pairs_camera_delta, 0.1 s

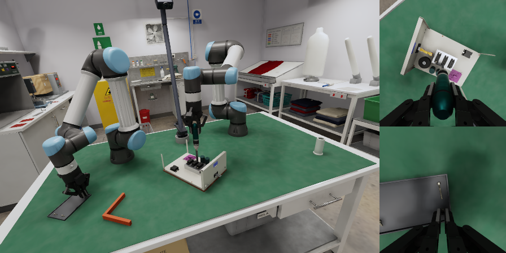R -504 312 853, 12 87 48, 37 -49 79, 7. L 27 14 904, 7 93 37, -96 -4 28, 30. Camera 1360, -8 -92 -38

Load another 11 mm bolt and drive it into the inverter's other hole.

R: position x=+0 y=+1 z=+1 grip=-3 | L: position x=+0 y=+0 z=+0 rotation rx=-0.2 ry=+0.1 rz=-0.1 grip=-10
